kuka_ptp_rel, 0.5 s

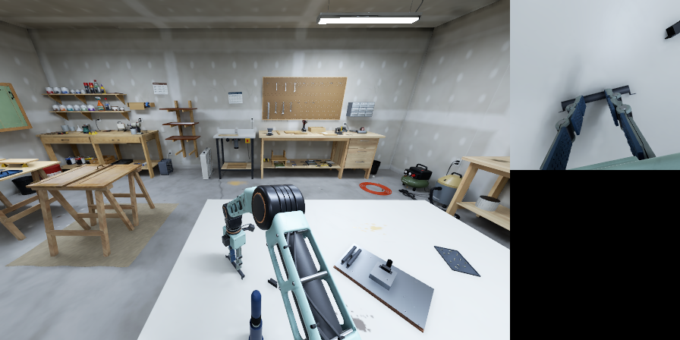R joints -15 53 11 77 -11 51 81, 584 224 37, 0 0 -100, -79 -61 0, 40. Torso joints 305. Base. Camera 13 135 720, 93 0 -37, 0 -100 0

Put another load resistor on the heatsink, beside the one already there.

PTP_REL {A1 -0.09, A2 0.57, A3 -0.10, A4 -0.22, A5 -0.03, A6 -0.31, A7 0.01}
